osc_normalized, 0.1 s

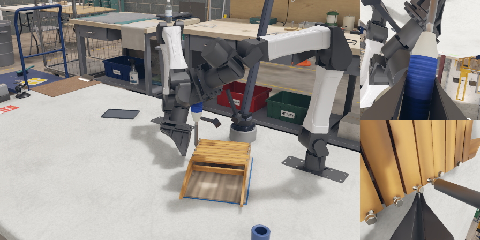R 292 -47 43, 61 21 -77, 66 41 63, 3. L 278 -10 226, -8 -88 -46, 100 -8 -1, 37. Camera 1151 657 618, -71 -59 -38, -64 77 -2

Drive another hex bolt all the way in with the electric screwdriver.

[0.000, 0.000, 0.000, 0.000, 0.000, 0.000, 0.93, 0.000, 0.000, 0.000, 0.000, 0.000, 0.000, 0.28]
